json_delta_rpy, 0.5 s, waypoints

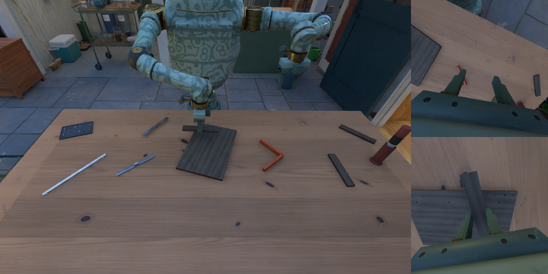R 494 -12 73, 0 0 -100, -100 6 0, 29. L 412 366 245, 0 0 -100, -16 99 0, 60. Base. Camera 1202 7 690, -72 1 -69, 0 100 1

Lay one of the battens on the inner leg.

{"right": {"position": {"x": 1.2, "y": 58.5, "z": -0.4}, "rotation": {"roll": 0.1, "pitch": -0.3, "yaw": -13.4}, "grip": 0.17}, "left": {"position": {"x": -0.3, "y": 0.3, "z": 0.2}}}
